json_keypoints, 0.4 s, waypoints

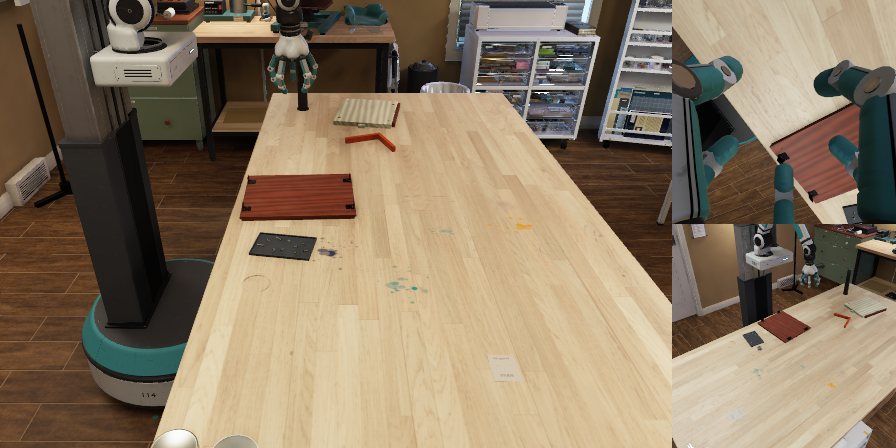R 471 113 1010, 1 9 -100, 12 -99 -8, 89, tips 0 -61 148, 47 -15 147, 29 39 147, -29 39 148, -47 -15 148. Base. Camera 635 -1535 1505, -2 86 -52, 100 2 0
{"arm": {"points": [469.6, 102.6, 1129.7, 464.7, 166.9, 1014.6, 478.0, 58.7, 1005.6], "thumb": [0.0, -61.0, 147.9], "index": [46.8, -15.2, 147.4], "middle": [28.5, 39.4, 147.4], "ring": [-28.6, 39.4, 147.7], "little": [-46.7, -15.1, 147.6]}, "base": [0.0, 0.0, 0.000]}

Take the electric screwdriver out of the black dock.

{"arm": {"points": [468.2, 204.1, 1139.8, 454.5, 271.5, 1024.2, 483.9, 154.0, 1016.0], "thumb": [0.0, -60.0, 146.7], "index": [56.2, -18.3, 146.8], "middle": [34.8, 48.5, 146.8], "ring": [-34.9, 48.5, 147.1], "little": [-56.2, -18.3, 147.0]}, "base": [0.0, -0.1, 0.000]}
